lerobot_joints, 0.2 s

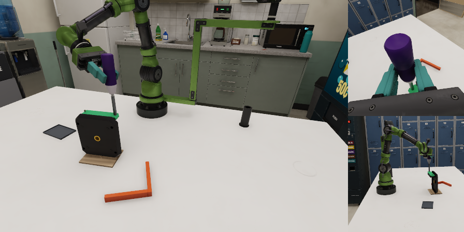R joints 15 7 -16 112 30 105 27, 370 8 299, 31 83 -46, 94 -35 0, 35. Camera 877 353 468, -86 -22 -47, -26 96 3
{"j1.pos": 15.2, "j2.pos": 6.9, "j3.pos": -15.6, "j4.pos": 111.6, "j5.pos": 29.6, "j6.pos": 104.7, "j7.pos": 27.1, "grip.pos": 38}

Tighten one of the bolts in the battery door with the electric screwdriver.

{"j1.pos": 15.1, "j2.pos": 6.8, "j3.pos": -15.7, "j4.pos": 111.8, "j5.pos": 29.6, "j6.pos": 103.5, "j7.pos": 27.2, "grip.pos": 27}
